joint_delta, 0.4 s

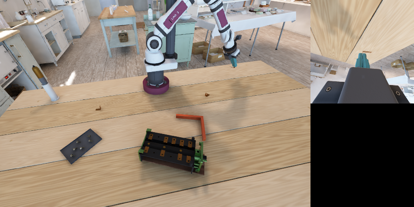R joints -84 38 108 84 13 64, 9 521 94, -14 56 -82, -93 -36 -8, 0. Camera 762 -117 539, -74 10 -66, 17 98 -4

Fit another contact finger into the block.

R500480477006502986504
